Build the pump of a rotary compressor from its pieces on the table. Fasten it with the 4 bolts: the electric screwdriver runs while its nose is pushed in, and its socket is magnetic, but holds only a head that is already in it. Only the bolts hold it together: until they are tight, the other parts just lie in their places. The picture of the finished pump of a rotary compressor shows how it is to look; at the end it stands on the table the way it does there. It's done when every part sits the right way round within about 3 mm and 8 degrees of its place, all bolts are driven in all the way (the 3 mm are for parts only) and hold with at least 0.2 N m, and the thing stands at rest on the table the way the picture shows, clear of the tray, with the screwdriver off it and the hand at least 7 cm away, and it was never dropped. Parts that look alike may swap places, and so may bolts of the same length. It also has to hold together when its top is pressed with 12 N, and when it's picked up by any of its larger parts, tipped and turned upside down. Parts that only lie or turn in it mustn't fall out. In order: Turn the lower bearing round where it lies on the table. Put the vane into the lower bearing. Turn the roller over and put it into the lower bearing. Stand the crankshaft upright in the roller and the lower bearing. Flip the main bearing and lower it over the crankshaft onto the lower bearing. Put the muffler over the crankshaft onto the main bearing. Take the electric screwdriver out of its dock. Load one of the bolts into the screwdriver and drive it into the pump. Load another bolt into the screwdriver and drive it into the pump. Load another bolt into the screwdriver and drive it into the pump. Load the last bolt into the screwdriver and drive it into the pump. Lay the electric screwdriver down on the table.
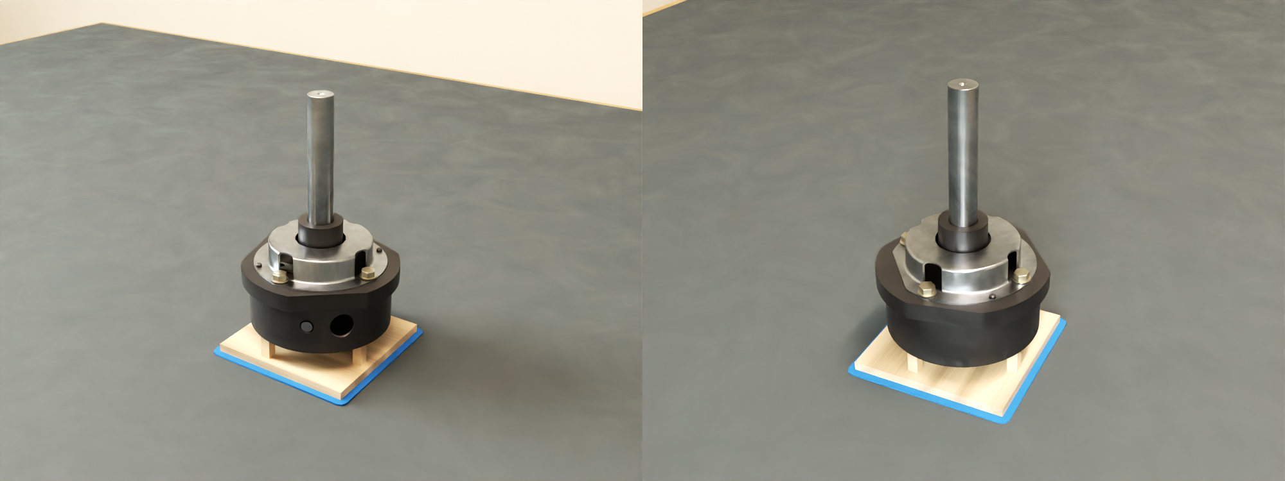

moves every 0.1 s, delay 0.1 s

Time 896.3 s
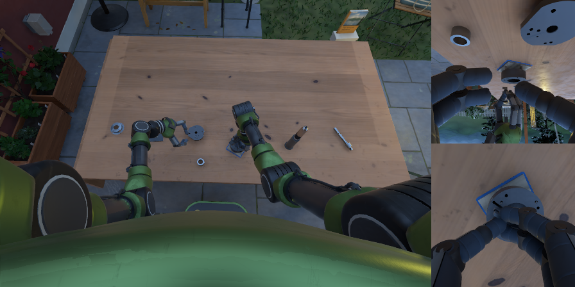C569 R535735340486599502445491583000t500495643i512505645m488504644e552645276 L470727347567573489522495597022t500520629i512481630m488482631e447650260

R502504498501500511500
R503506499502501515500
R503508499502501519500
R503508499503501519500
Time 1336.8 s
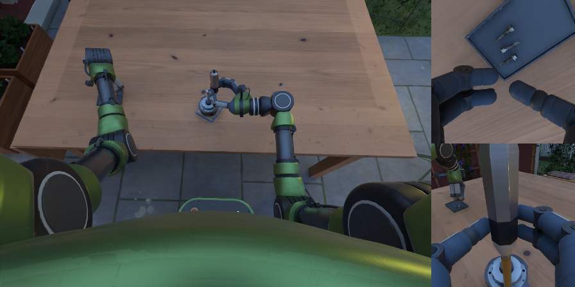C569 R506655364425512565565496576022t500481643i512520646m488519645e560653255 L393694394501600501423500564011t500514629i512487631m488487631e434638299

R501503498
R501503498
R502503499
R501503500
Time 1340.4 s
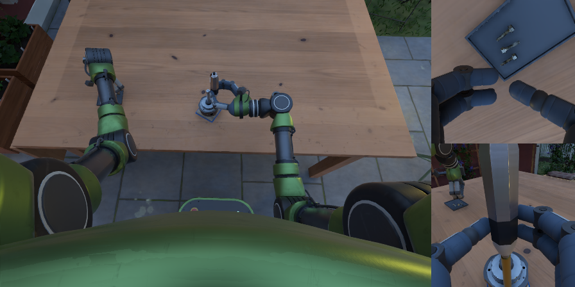C569 R506658364425512565565496576022t500481643i512520646m488519645e561653255 L393693394501600501423500564011t500514629i512487631m488487631e434638299

hold
hold
R500503499
hold
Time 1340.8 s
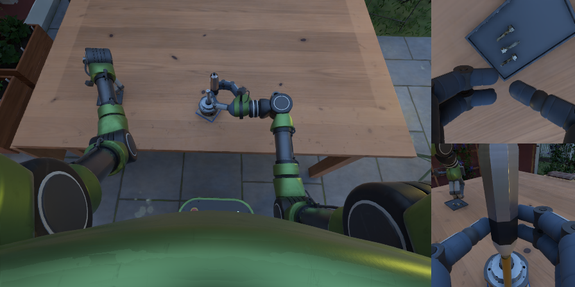C569 R506658364425512565565496576022t500481643i512520646m488519645e561653255 L393694394501600501423500564011t500514629i512487631m488487631e434638299

R500504499
Ri500478491m500479491
R501503500t500518494i500474489m500475489
Rt500519492m500477490
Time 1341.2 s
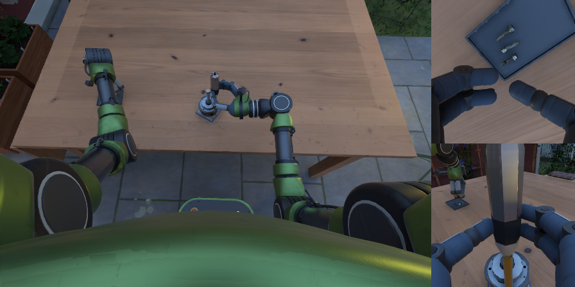C569 R506658364424512564564496576022t500482643i512522646m488521646e560653255 L393693394500600501423500564011t500514629i512487631m488487631e434638299

Rt500521491i500477491
R500504499t500523490i500479491m500480492
hold
hold
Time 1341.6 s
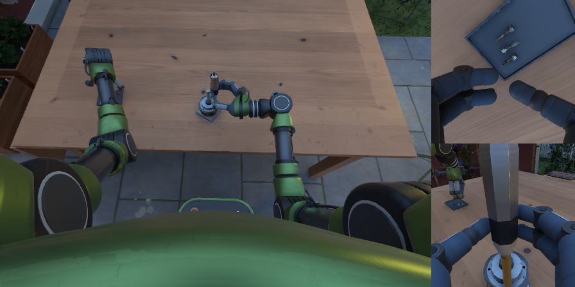C569 R506658364425512565565496576022t500481644i512520646m488520645e560653255 L393693394501600501423500564011t500514629i512487631m488487631e434638299

hold
hold
hold
R501504499
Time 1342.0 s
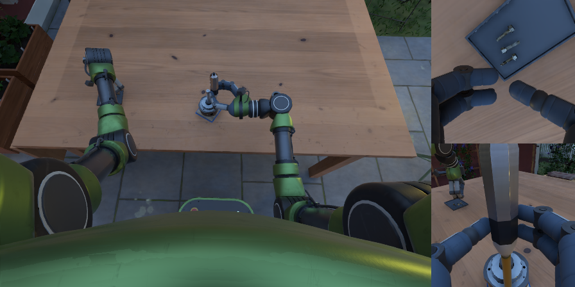C569 R506658364425512565565496576022t500481644i512520646m488520645e560653255 L393693394501600501423500564011t500514629i512487631m488487631e434638300

hold
hold
hold
hold
hold
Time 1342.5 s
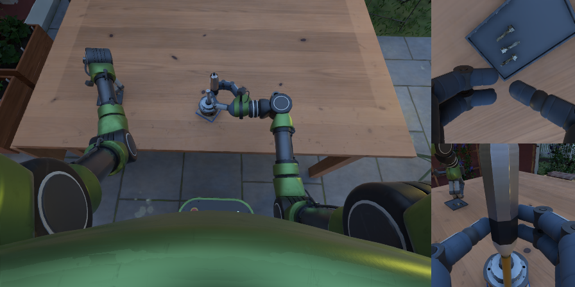C569 R506658364425512565565496576022t500481644i512520646m488520645e560653255 L393693394501600501423500564011t500514629i512487631m488487631e434638300

hold
hold
hold
hold
hold
hold
hold
hold
hold
hold
hold
hold
hold
hold
hold
hold
hold
hold
hold
hold
hold
hold
hold
hold
hold
hold
hold
hold
hold
hold
hold
hold
hold
hold
hold
hold
hold
hold
Ri500478491
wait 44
Rm500481493
hold
R500502499 L500501499500502500500
R500501499 L499503499500505500500
R500496499 L497506499500510500500
R500490499 L495508499500515500500
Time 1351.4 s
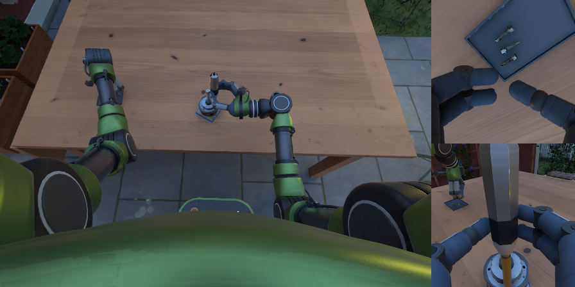C569 R506658364425512565565496576022t500481644i512520646m488520645e560653255 L393694394500600500425500566011t500514629i512487631m488487631e434638299

R500484499 L493510499500519500500
R500478499 L492511498500520500500
R500476499 L493513498500518500500
R501482498m500480492 L494514498501514500500
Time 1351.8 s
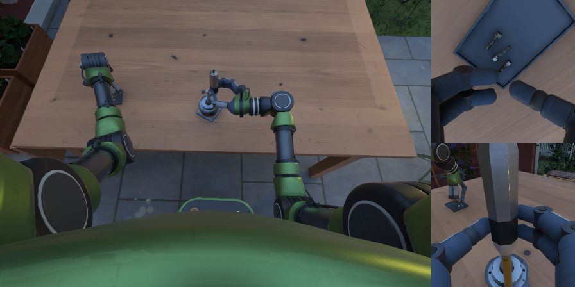C569 R498653363425513565565496576022t500481644i512520646m488520645e552652254 L383698393501600500441501581011t500514629i512487631m488487631e424638297

R501489498 L497515499501509500500
L499515499501505500500
L501511499
L501507499
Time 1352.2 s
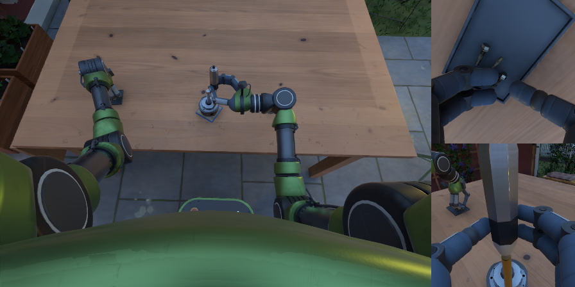C569 R506650364425513565565496576022t500481644i512520646m488520645e561652255 L390703394501600500450500587010t500514629i512487630m488487631e431638298

hold
hold
Li500498502
hold
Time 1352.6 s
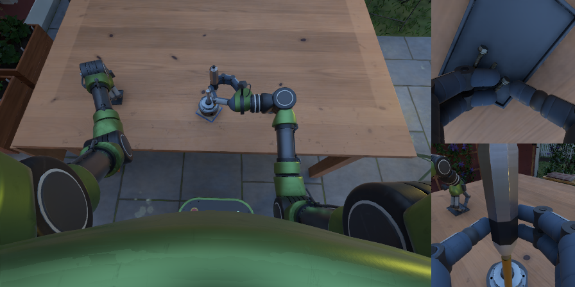C569 R506650364425512565565496576022t500481644i512520646m488520645e560652255 L389704394500600501450500587010t500514629i512488629m488487630e431638298

Li500497503m500499501
Lt500500501
Lt500496501i500503502m500504501
hold
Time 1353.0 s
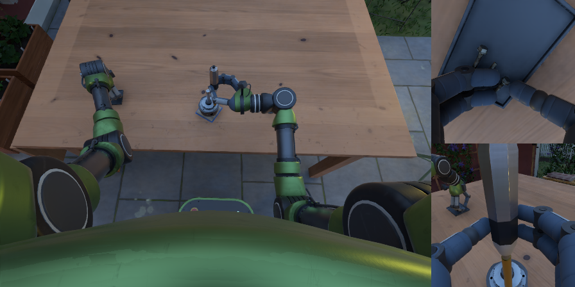C569 R506650364425512565565496576022t500481644i512520646m488520645e560653256 L389704394500600501450500587009t500514629i512488630m488487630e431638298

Lt500495500i500504501m500505500
Lt500500499i500504501m500504501
Li500504501m500504501
Lt500498499i500499500m500499501
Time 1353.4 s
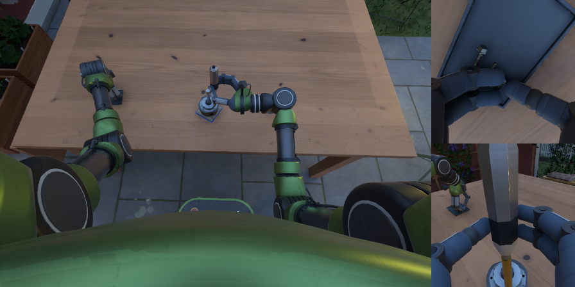C569 R506650364425512565565496576022t500481644i512520646m488520645e560652256 L389704394500600501450500587000t500510630i512493630m488493630e431638298

Lt500495498i500499499m500498500
L500502498
Lt500497499i500501499m500499500
Lt500499500
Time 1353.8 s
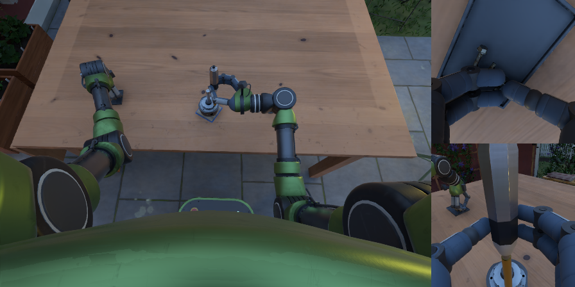C569 R506650364425512565565496576022t500481644i512520646m488520645e560652255 L389704394500600501450500587000t500508628i512493630m488493629e431638298

hold
hold
hold
Li500502499
L499501498
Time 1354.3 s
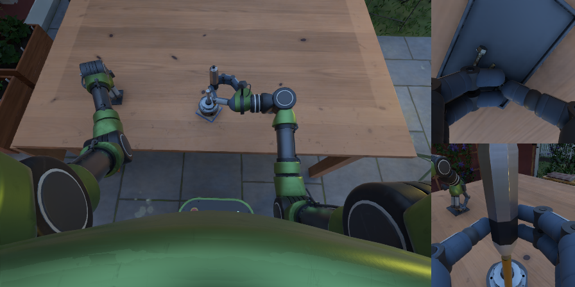C569 R506650364425512565565496576022t500481644i512520646m488520645e560652255 L389704394500600501450500587000t500508628i512493630m488493629e431638298

L497501498499500500500
L494501497
L492501496
L491501496i500503499
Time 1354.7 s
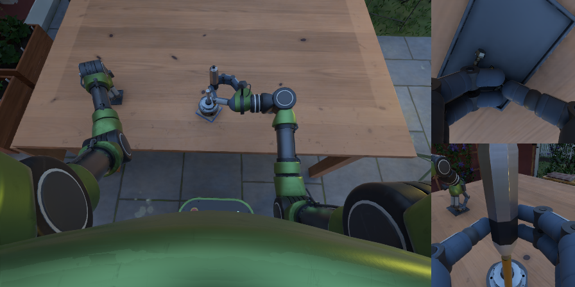C569 R506650364425512565565496576022t500481644i512520646m488520645e560652255 L388704394500600500450500587000t500508628i512493630m488494629e430637298

L492500496i500502499
L495500497i500501500
L497500498t500501500i500499500m500499500
Lt500503500i500497500m500497500
